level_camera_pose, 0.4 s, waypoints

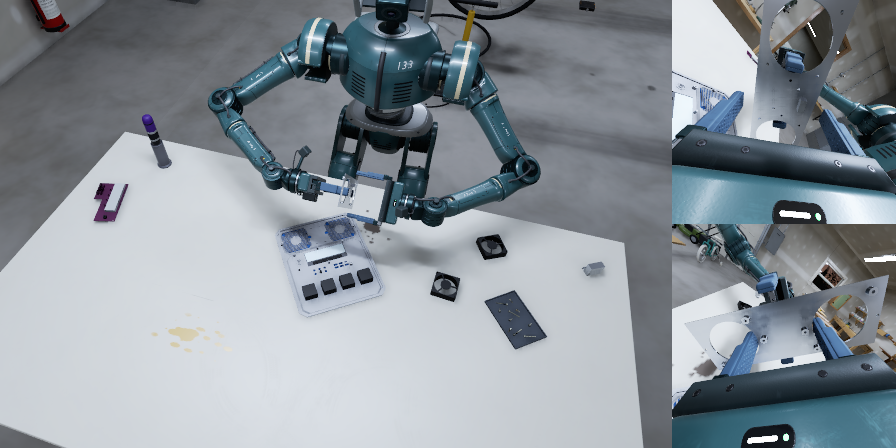R 29 930 846, 96 0 -29, -18 -77 -62, 75. L 56 936 843, -96 0 29, 22 -64 73, 104. Base. Camera 1136, 0 78 62, 100 0 0
R507732462596500471482423438075 L514734461404500529522436573104 B500500500

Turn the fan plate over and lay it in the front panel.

R507732462596500471482423438062 L511734462404500529522436574104
